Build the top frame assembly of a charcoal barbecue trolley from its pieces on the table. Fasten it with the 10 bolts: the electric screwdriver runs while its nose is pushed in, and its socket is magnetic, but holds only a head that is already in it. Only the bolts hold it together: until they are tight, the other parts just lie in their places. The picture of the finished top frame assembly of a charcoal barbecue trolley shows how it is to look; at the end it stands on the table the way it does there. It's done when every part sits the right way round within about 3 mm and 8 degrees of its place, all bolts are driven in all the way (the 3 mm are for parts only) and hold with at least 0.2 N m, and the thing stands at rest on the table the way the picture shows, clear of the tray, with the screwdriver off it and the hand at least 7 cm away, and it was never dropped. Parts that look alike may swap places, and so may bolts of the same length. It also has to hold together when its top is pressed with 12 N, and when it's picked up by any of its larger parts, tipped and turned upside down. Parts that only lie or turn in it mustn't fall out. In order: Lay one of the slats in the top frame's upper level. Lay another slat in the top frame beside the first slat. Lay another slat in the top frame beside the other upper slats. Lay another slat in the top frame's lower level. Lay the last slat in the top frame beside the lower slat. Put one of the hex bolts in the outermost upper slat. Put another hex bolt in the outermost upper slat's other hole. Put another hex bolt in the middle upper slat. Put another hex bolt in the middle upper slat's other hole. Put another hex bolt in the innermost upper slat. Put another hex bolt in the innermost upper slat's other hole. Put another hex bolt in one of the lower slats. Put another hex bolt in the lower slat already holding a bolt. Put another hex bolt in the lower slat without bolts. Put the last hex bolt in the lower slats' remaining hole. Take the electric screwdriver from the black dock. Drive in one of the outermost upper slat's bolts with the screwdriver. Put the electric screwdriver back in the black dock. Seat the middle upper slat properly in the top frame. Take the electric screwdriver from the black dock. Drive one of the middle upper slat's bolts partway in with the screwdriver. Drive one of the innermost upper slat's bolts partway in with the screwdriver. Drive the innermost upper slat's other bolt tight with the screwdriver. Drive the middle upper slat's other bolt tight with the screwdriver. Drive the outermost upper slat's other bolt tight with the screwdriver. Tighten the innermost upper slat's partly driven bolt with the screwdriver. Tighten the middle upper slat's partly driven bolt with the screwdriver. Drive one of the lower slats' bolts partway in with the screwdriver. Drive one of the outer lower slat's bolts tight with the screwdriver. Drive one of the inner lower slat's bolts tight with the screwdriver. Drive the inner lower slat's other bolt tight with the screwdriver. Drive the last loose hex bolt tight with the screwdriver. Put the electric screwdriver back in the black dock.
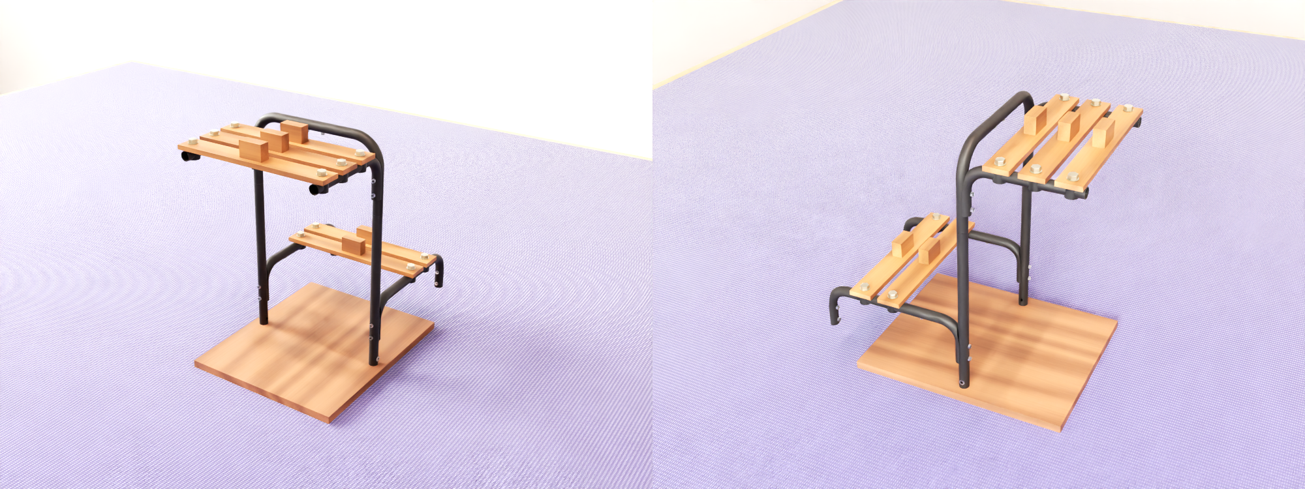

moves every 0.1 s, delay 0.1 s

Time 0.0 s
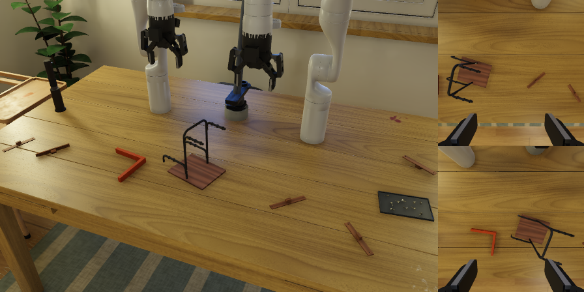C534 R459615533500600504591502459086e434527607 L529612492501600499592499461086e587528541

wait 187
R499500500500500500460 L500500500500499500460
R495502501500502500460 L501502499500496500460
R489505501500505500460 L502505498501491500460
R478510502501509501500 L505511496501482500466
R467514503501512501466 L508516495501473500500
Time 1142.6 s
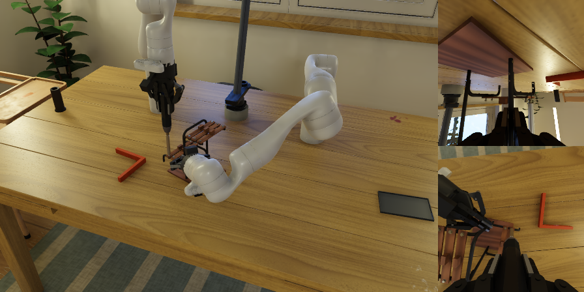C534 R462641511499600495413502549031e459534586 L472680496470541586405497468006e565619461

R500501500
R500500500
hold
hold
hold
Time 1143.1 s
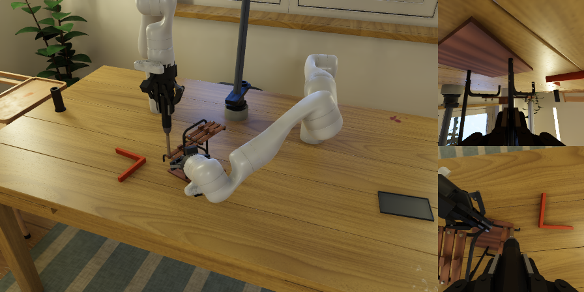C534 R462641511499600495413501549031e459534586 L472680496470541586405497468006e565619461

hold
hold
hold
hold
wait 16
R499500500501500499500
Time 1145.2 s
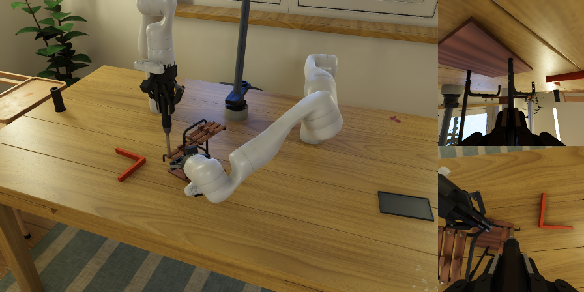C534 R462641511499600495413501549031e459534586 L472680496470541586405497468006e565619461

R497500500501500498500
hold
R499499500
hold
hold
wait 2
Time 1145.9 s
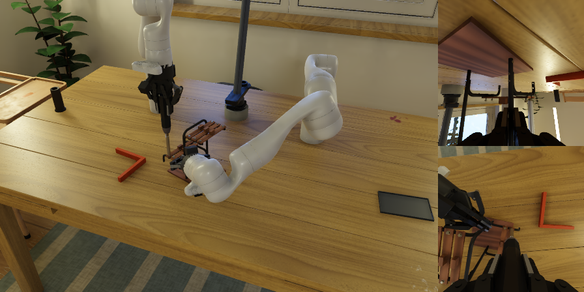C534 R461642511500600496413503549031e458535585 L472680496470541586405497468006e565619461

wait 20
R500500500
R500503500
R500505500
R500507500
R500507500
R500506500
hold
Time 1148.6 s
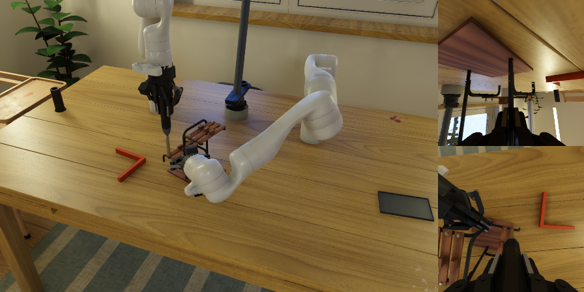C534 R461643511500600496413502549031e458535585 L472680496470541586405497468006e565619461

hold
R500503501
R500500501
R500499501
hold
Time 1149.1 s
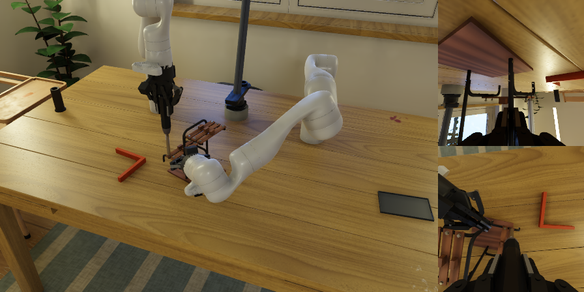C534 R461642511500600496413503549031e458535585 L472680496470541586405497468006e565619461

R500501500
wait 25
R500502500
R500504500
R500506500
R500507500
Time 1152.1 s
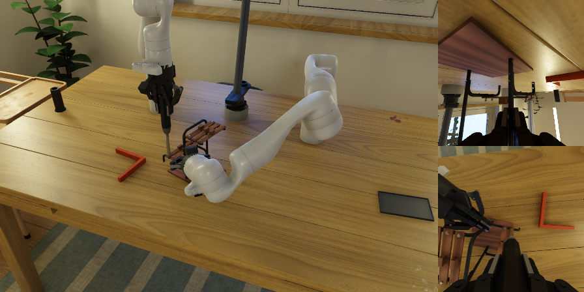C534 R461642511500600496413503549031e458535585 L472680496470541586405497468006e565619461

hold
hold
hold
R500504500
R500501500
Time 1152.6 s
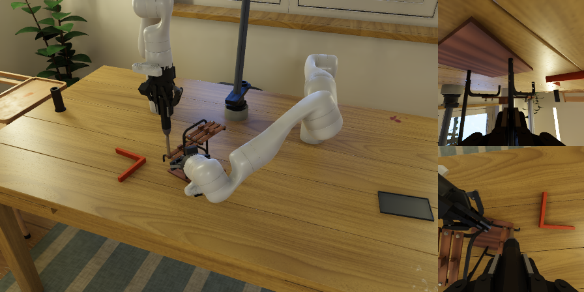C534 R461643511500600496413502549031e458535585 L472680496470541586405497468006e565619461

R500498500
hold
R500500500
hold
hold
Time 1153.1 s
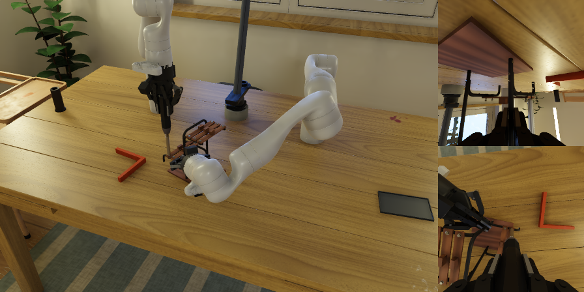C534 R461642511500600496413502549031e458535585 L472680496470541586405497468006e565619461

hold
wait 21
R500502500
R500504500
R500506500
R499507500
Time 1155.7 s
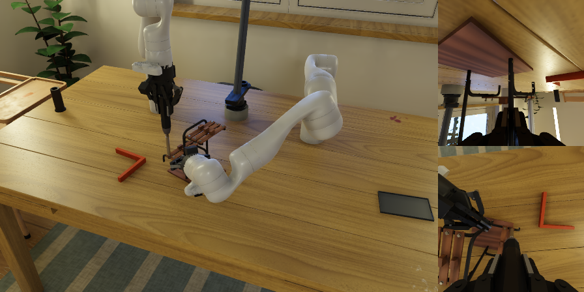C534 R461642511500600496413502549031e458535585 L472680496470541586405497468006e565619461

R499507500
hold
R500505500
hold
R500505500
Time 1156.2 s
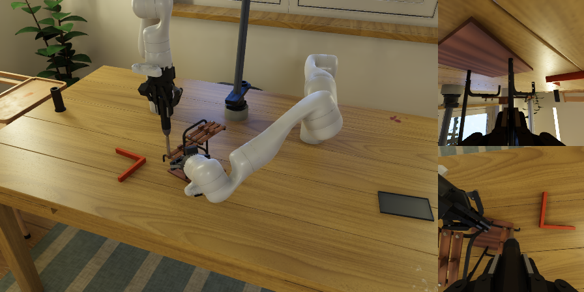C534 R461643511501600496413503549031e458535584 L472680496470541586405497468006e565619461

hold
hold
R500505500
hold
R500506500
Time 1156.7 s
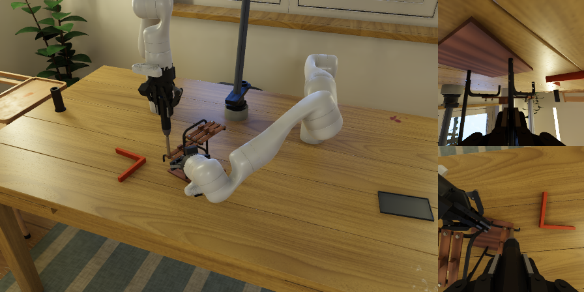C534 R461643511501600496413503549031e458535584 L472680496470541586405497468006e565619461

hold
hold
hold
hold
hold
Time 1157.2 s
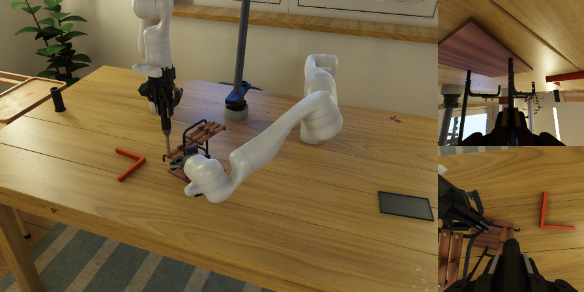C534 R461644511501600496413502549031e458535584 L472680496470541586405497468006e565619461

hold
hold
R500506500
hold
hold
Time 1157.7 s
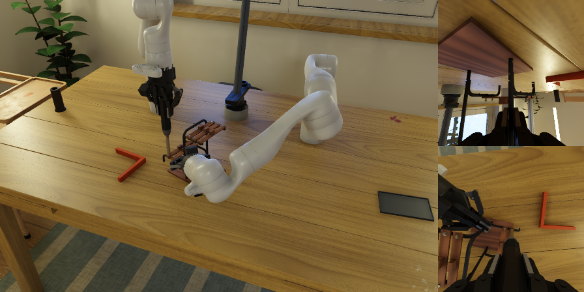C534 R461644511501600496413502549031e458535584 L472680496469541586405497468006e565619461

hold
hold
hold
hold
hold
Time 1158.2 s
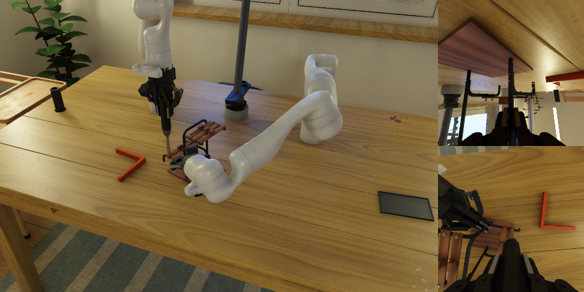C534 R461644511500600496413502549031e459535584 L472680496470541586405497468006e565619461

hold
hold
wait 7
R500503500
R500501501
R500500501
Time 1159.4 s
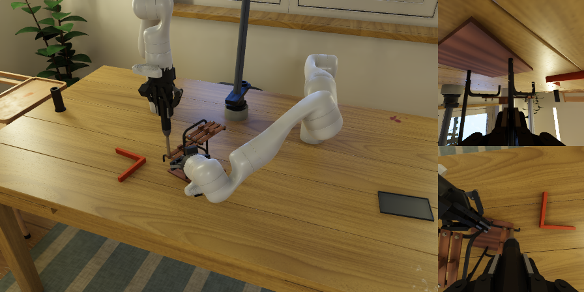C534 R461644511501600496413502549031e458535584 L472680496470541586405497468006e565619461

R500500501
R500500500
hold
hold
hold
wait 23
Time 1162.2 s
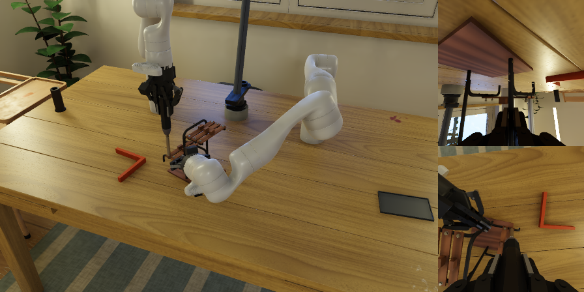C534 R461643511500600496413503549031e458535585 L472680496470541586405497468006e565619461

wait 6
R500500500
R500497500
R500493500
R500489500
R500486499
R502490498
R505494496
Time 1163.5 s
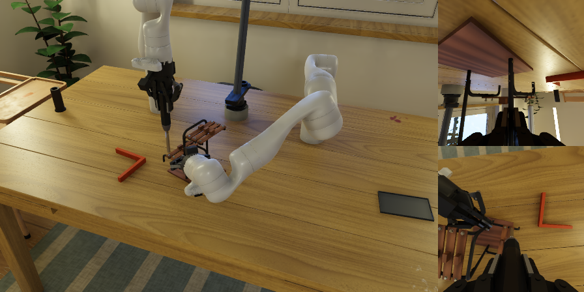C534 R461639511500600496413503549031e458534586 L472680496470541586405497468006e565619461

R511497493
R513502490
R509505492500500501500
R503507497
hold
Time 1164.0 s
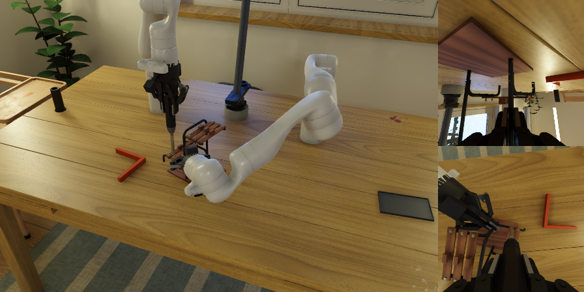C534 R465640508499600496413501549031e460536583 L472680496470541586405497468006e565619461

hold
R500499500
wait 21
R500500500
R501502500
R501503500500500501500
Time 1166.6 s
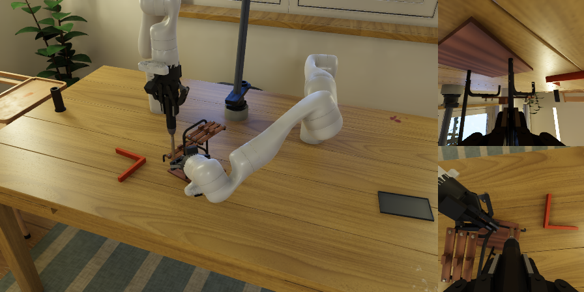C534 R465640508500600496413502549031e461536583 L472680496470541586405497468006e565619461

hold
hold
hold
hold
hold
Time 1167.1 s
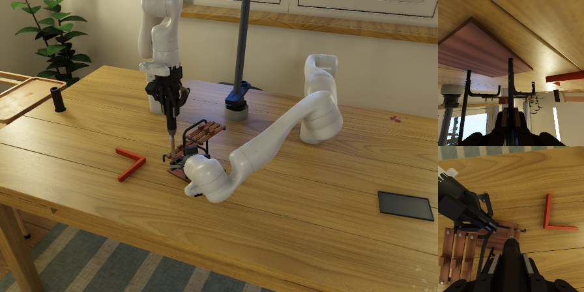C534 R466641508499600496413501549031e461536582 L472680496470541586405497468006e565619461

hold
hold
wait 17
R500501500
R500504500
R500506500
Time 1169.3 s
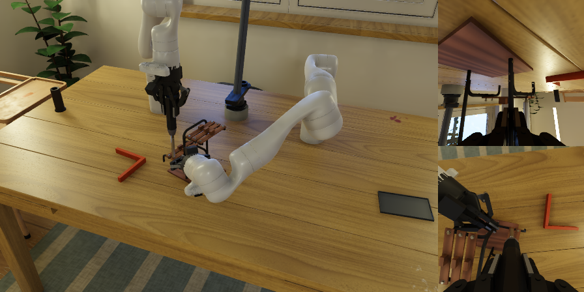C534 R466641508499600496413501549031e461536582 L472680496470541586405497468006e565619461

R500506500
R500507500
hold
hold
hold
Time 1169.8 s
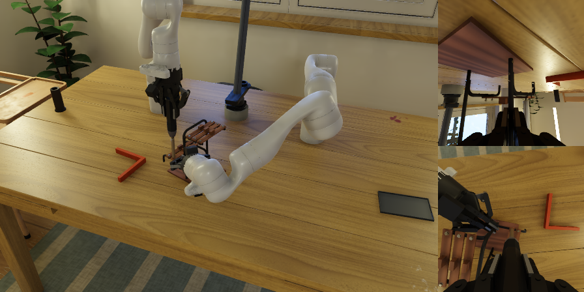C534 R466643508499600496413501549031e461537582 L472680496470541586405497468006e565619461

hold
hold
hold
hold
R500503500
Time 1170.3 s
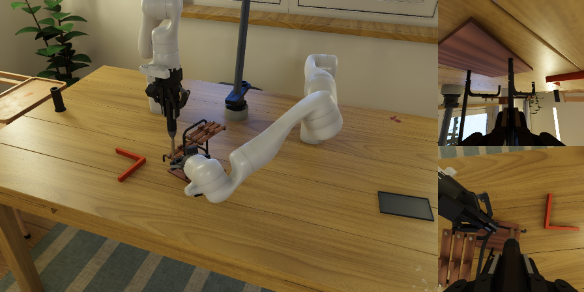C534 R466643508499600496413501549031e461537582 L472680496470541586405497468006e565619461

R500500500
R500498500
hold
hold
hold
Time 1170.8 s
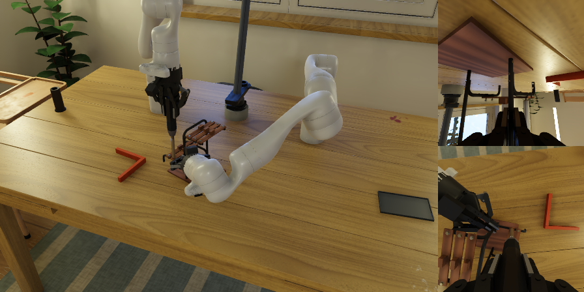C534 R466642508499600496413501549031e461537582 L472680496470541586405497468006e565619461

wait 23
R500502500
R500504500
R500507500
R500508500
hold
hold
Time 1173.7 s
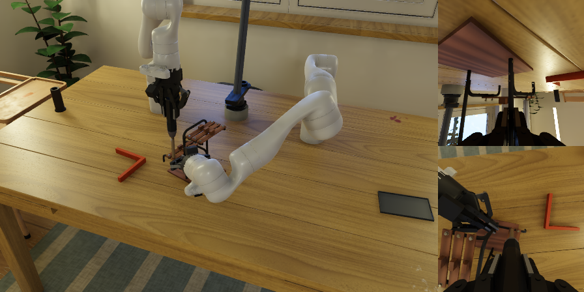C534 R466643508499600496413501549031e461537581 L472680496470541586405497468006e565619461

hold
hold
hold
R500506500
hold
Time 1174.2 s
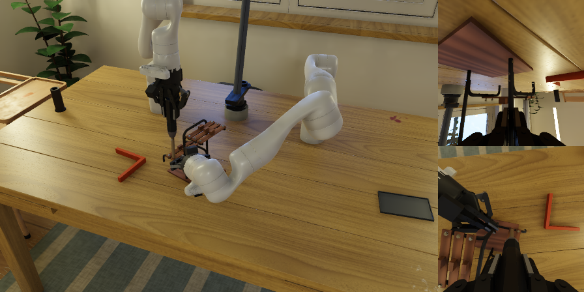C534 R466643508499600496413501549031e461537581 L472680496470541586405497468006e565619461

hold
hold
hold
hold
R500505501
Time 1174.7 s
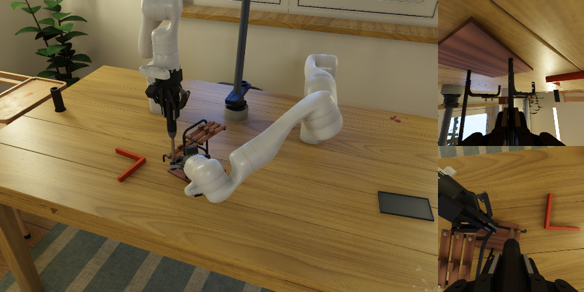C534 R466643508499600496413501549031e461537581 L472680496469541586405497468006e565619461

hold
hold
hold
R500505500
hold
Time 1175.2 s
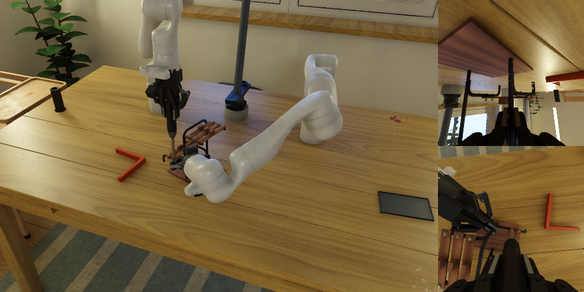C534 R466643508499600496413501549031e461537581 L472680496469541586405497468006e565619461

R500506500
hold
hold
hold
hold
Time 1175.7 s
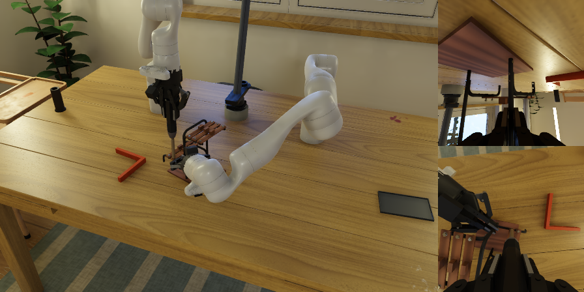C534 R466644508499600496413501549031e461537581 L472680496469541586405497468006e565619461

hold
hold
R500505501
hold
hold
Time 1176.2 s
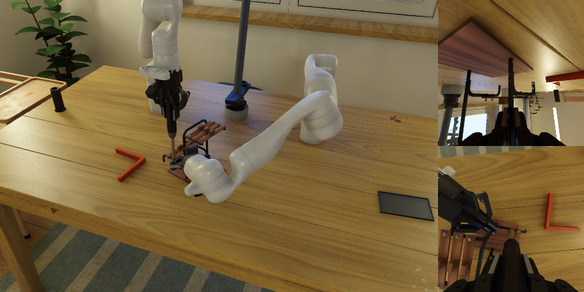C534 R466644508499600496413501549031e461537581 L472680496469541586405497468006e565619461

hold
R500503500
R500500500
R500500501
R500500501
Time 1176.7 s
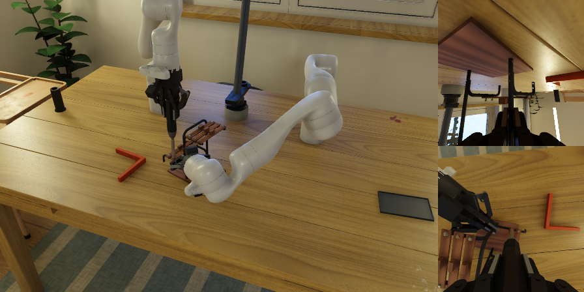C534 R466643508499600496413501549031e461537581 L472680496469541586405497468006e565619461

hold
hold
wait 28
R500499500
R500496500
R500492500
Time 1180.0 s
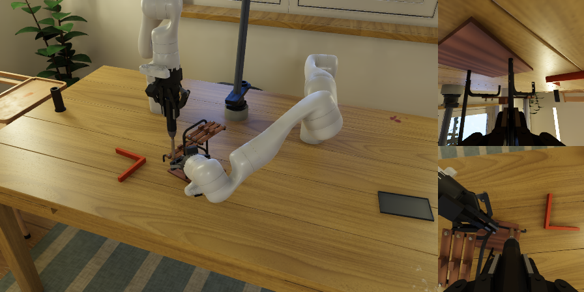C534 R466643508499600496413501549031e461536582 L472680496469541586405497468006e565619461

R500487500
R501487501
R503492503
R508494509
R516496519e503495516
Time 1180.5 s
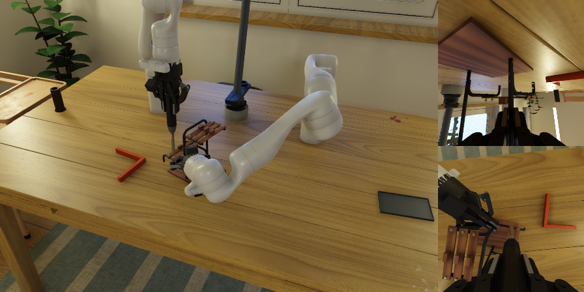C534 R466639508499600496413501549031e460536584 L472680496470541586405497468006e565619461

R523498528
R527499534500500500500
R526499534
R523501530500500499500
R516503521
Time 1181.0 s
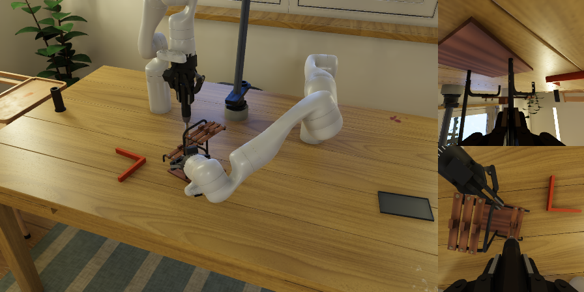C534 R476638521499600495413502549031e460532596 L472680496470541586405497468006e565619461

R508507511
R504507503
hold
hold
hold
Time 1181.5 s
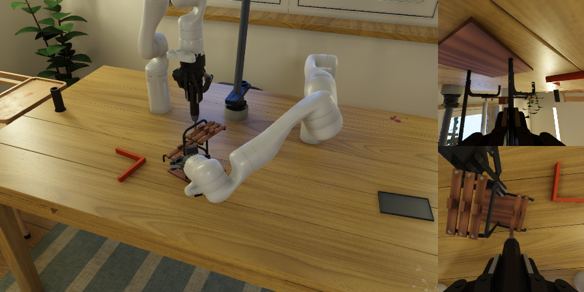C534 R483641529500600495413502549031e460531598 L472680496470541586405497468006e565619461

hold
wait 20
R499500500
R499502500
R500503500
R500504500
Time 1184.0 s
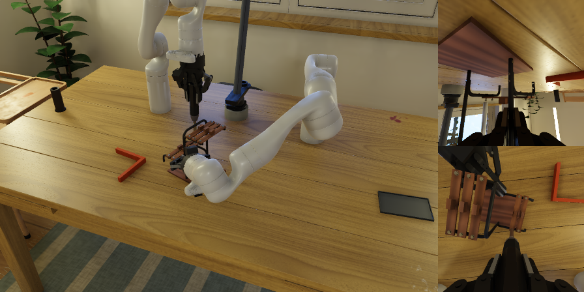C534 R482641529500600495413502549031e460531598 L472680496470541586405497468006e565619461

R500505500
R500508500
R500509500
R500509501
R500507501
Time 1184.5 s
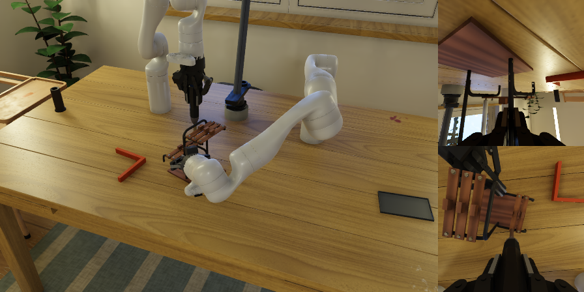C534 R482643528500600496413502549031e460531597 L472680496470541586405497468006e565619461

hold
hold
hold
hold
hold
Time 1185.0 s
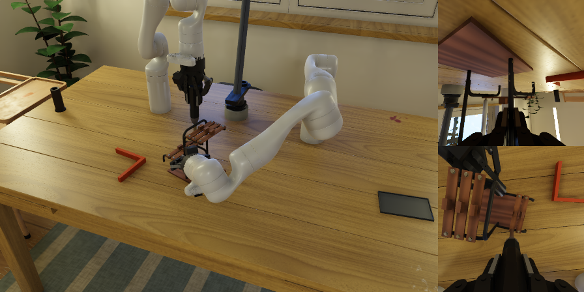C534 R482643528500600496413502549031e460531597 L472680496470541586405497468006e565619461

hold
hold
hold
hold
R500507500
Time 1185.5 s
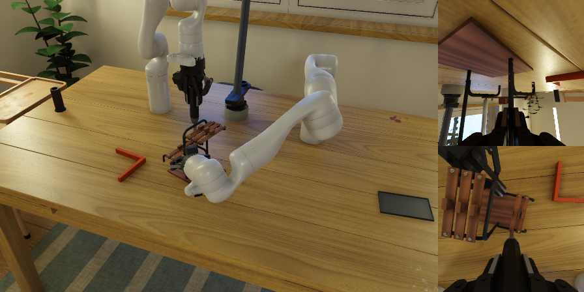C534 R482643529500600496413502549031e460531597 L472680496470541586405497468006e565619461

hold
hold
hold
hold
hold
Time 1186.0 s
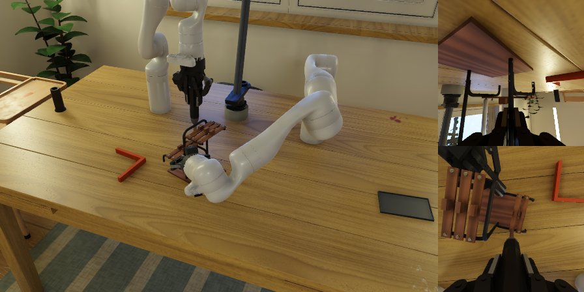C534 R482643528500600496413502549031e461531597 L472680496470541586405497468006e565619461

hold
R500507501
hold
hold
hold
